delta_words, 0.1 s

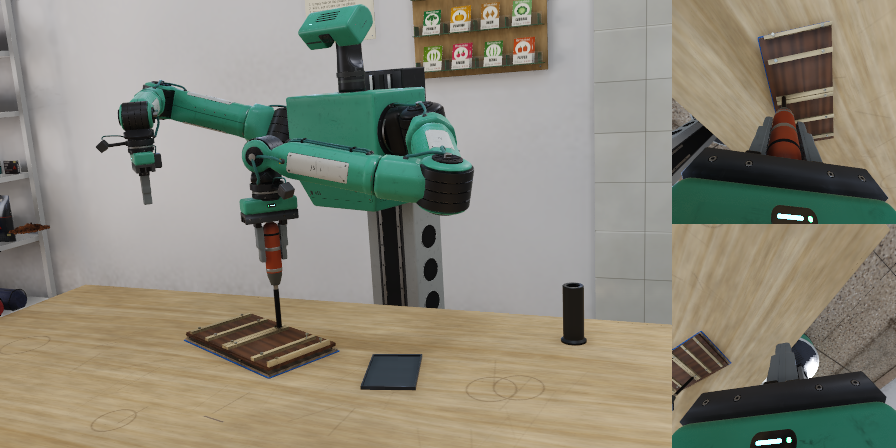R -495 255 1789, 0 100 0, -35 0 94, 0. L -157 341 1452, -1 100 0, -94 -1 -34, 34. Base. Camera 528, -1 19 98, 100 8 0

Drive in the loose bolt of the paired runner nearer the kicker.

R right 0 L down 3 tipaway 0 close 34 B500500500
